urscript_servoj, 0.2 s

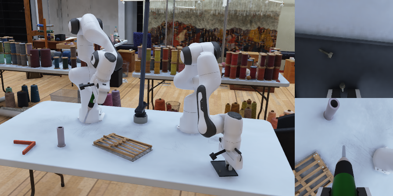R joints 37 -10 -2 136 -16 77 -86, 409 -179 283, -15 -42 -89, -77 -52 37, 32. L joints -3 34 -20 128 30 22 67, 531 592 17, 0 0 -100, -91 -40 0, 9. Camera 1976 465 808, -93 -20 -30, -21 98 2
servoj([0.6402, -0.1821, -0.0351, 2.3757, -0.2804, 1.3437, -1.4926]) # right
rq_move(152) # right
servoj([-0.0523, 0.5911, -0.3407, 2.2377, 0.5158, 0.3898, 1.1611]) # left
rq_move(226) # left

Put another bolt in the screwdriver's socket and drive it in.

servoj([0.6404, -0.1815, -0.0349, 2.3728, -0.2798, 1.3477, -1.4931]) # right
rq_move(254) # right
servoj([-0.0556, 0.5986, -0.3377, 2.2310, 0.5175, 0.3901, 1.1598]) # left
rq_move(254) # left
